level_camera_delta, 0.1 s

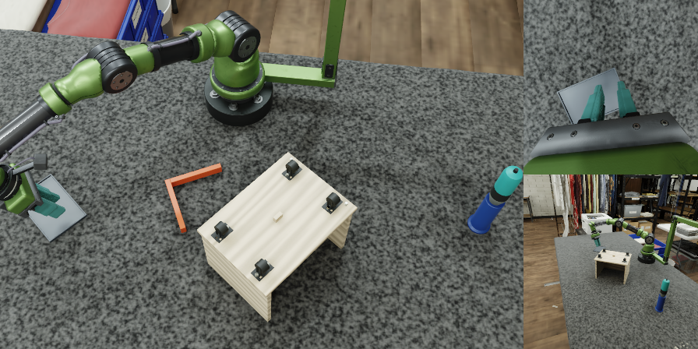R -453 1040 573, 38 91 15, 50 -7 -86, 26. Camera 1108, -1 85 53, 100 1 0

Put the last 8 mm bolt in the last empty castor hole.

R486515519506519501500
